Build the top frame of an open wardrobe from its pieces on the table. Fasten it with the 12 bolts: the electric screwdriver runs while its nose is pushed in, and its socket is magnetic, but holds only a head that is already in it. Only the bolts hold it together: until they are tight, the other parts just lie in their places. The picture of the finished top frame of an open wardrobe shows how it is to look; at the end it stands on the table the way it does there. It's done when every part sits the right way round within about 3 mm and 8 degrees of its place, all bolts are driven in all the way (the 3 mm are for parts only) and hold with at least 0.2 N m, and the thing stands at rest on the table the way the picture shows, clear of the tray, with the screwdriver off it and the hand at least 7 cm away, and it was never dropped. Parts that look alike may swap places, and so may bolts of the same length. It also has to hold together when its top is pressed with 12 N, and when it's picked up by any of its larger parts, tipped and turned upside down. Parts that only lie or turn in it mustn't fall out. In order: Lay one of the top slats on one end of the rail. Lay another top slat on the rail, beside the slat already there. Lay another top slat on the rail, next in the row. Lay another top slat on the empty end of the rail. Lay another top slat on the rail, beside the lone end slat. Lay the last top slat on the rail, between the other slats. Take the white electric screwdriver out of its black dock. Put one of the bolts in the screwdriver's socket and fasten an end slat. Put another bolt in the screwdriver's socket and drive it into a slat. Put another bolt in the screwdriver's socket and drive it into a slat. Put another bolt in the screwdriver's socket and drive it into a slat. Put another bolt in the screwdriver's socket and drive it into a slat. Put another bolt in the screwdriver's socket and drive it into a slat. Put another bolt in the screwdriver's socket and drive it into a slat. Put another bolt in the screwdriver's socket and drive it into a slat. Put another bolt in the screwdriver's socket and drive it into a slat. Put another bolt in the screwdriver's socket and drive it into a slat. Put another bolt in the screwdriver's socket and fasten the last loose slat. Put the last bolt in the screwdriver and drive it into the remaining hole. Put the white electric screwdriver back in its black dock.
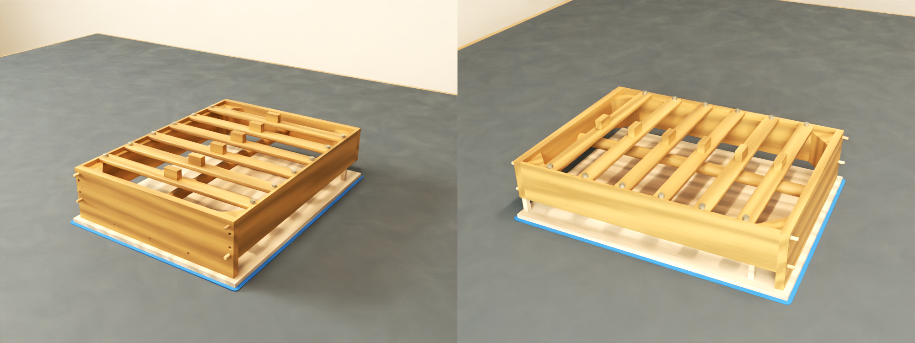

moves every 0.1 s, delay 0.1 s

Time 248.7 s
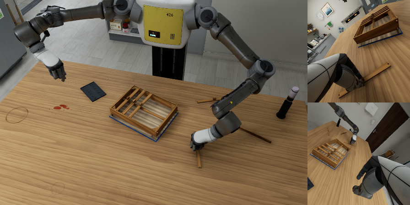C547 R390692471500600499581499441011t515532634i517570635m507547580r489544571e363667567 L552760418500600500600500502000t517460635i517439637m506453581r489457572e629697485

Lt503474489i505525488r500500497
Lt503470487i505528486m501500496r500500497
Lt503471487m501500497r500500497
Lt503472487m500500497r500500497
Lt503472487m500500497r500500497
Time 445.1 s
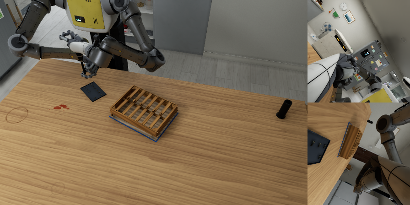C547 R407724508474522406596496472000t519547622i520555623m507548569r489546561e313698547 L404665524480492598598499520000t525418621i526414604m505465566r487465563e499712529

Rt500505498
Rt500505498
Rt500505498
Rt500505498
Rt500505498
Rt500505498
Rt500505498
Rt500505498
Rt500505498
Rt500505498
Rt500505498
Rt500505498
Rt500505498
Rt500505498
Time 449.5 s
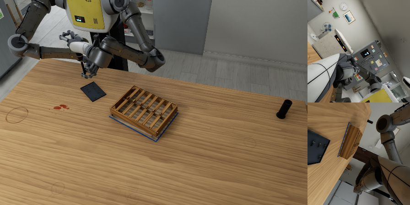C547 R407724508474522406596496472000t519547622i520555623m507548569r489546561e313698547 L404665524480492598598499520000t525418621i526414604m505465566r487465563e499712529

R499503502502501499500t500505498 L503495500499499500500
R499508503507502497500t500504499i501496498e499503502 L509491498499498500500e508493501
R499510504515504495500t500505498i501495497 L523494494499494500500
R499508505522506494500t500505498 L537501489499489500500
R499506505526507493500t500503498i500496498m500500502r500499502e498500501 L547507486500486500500e533511532
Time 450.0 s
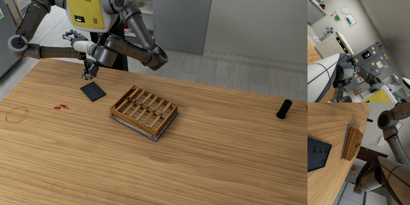C547 R406728509472537412595496468000t519547622i520556623m507548569r489546561e313699547 L410663522474492596597499526000t525418621i526414604m505465566r487465563e504710530

R499505505527507492500t500499500i500501500m500500504r500499505 L551509484500485500500
R497506505527507491500t499495500i499504500m500499509r500499506 L550511483500485500500
R496507505527508490500i499504500r500499506e493501503 L550511483499485500500
R495508505526508489500t499496500m499501504r500499505 L550511483499486500500e524504532
R496508504526508488500m499500502r500499504 L552510484499486500500
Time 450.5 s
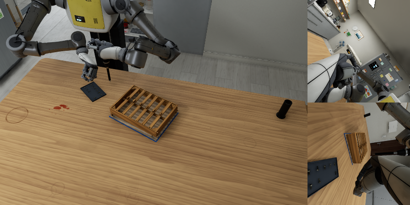C547 R406734512471577444589500455000t518542622i519560624m507547577r489545568e311700548 L435669512448492585585499552000t525418621i526414604m505465566r487465563e522713549

R496509503525507488500m500500502r500499502 L552510484499486500500
R496509503525507488500m500500502 L552510485499486500500
R495512505525509487500m500500502 L552510485500485500500m500496494
R494514506523511486500 L552510485500485500500
R494519508520513487500e489519516 L552511485499485500500
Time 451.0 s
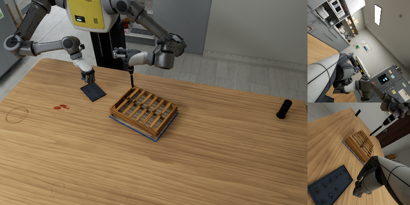C547 R404741515485598487582505443000t518541622i519560624m507547580r489544571e306703552 L461674503427492568568499573000t525418621i526414604m505465566r487465563e532714565

R493522510516514489500 L551512484499486500500r500498496
R494521511509514493500 L551512484500486500500
R495519511503513497500 L551512485500486500500e508497513
R497512509500509499500 L550511486499485500500
R499505505 L549510486499485500500
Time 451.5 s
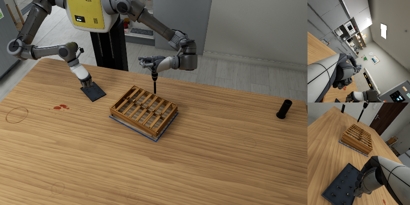C547 R402751520499600508568506427000t518541622i519560624m507547580r489544571e302714561 L488681493412491547547500588000t525418621i526414604m505465565r487466562e538713576

L542511487499487500500
L534513490500490500500
L520515494500494500500
L509516498
L501511500r500498496
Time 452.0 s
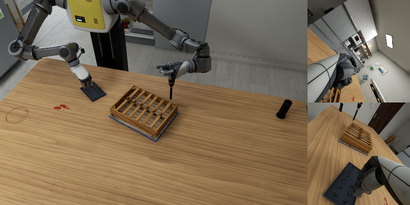C547 R402752521500600508566506425000t518541622i519560624m507547580r489544571e302716562 L505688487405491530530500595000t525418621i526414604m505465565r487466562e539713579

L499504501
hold
hold
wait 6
L499498501500499499500
hold
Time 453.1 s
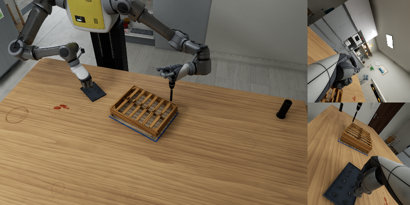C547 R402752521499600508566506426000t518541622i519560624m507547580r489544571e302716562 L505691487405491530530500595000t525418621i526414604m505465565r487466562e538715579

L499498502500500499500
hold
hold
hold
hold
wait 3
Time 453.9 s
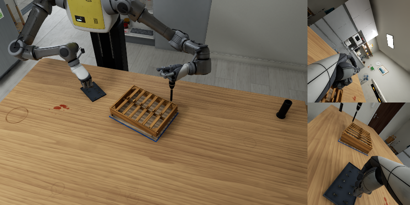C547 R402752521499600508566506426000t518541622i519560624m507547580r489544571e302716562 L505691487405491530530500595000t525418621i526414604m505465565r487466562e538715579

hold
hold
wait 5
L498499502
L496499502
L496500501
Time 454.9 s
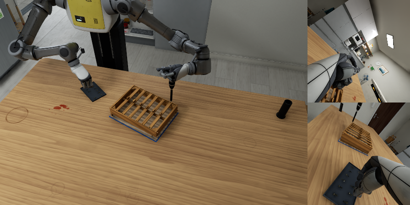C547 R402752521499600508566506426000t518541622i519560624m507547580r489544571e302716562 L505691487405491530530500595000t525418621i526414604m505465565r487466562e538715579

L497500501
hold
L498499502
L499499502
L499500502
hold
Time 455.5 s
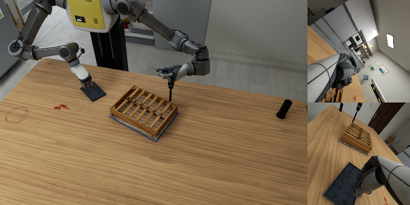C547 R402752521499600508566506426000t518541622i519560624m507547580r489544571e302716562 L504692487405491530530500595000t525418621i526414604m505465565r487466562e538715579

L499500501
hold
hold
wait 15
L499499502
L500500502
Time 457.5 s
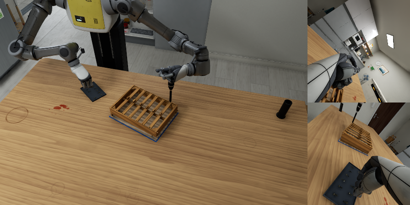C547 R402752521499600508566506426000t518541622i519560624m507547580r489544571e302716562 L504692487405491530530500595000t525418621i526414604m505465565r487466562e537716579

L500501502
hold
hold
L499499501
L499500501
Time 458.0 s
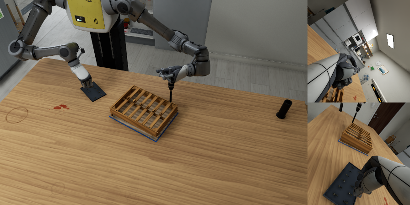C547 R402752521499600508566506426000t518541622i519560624m507547580r489544571e302716562 L504693487405491530530500595000t525418621i526414604m505465565r487466562e537716579

hold
L499499502
hold
hold
hold
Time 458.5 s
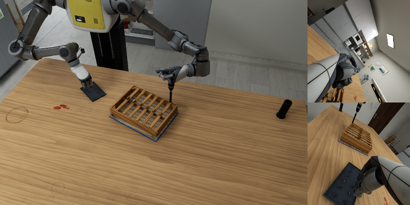C547 R402752521500600508566506426000t518541622i519560624m507547580r489544571e302716562 L504694487405491530530500595000t525418621i526414604m505465565r487466562e537716579

hold
hold
hold
hold
hold
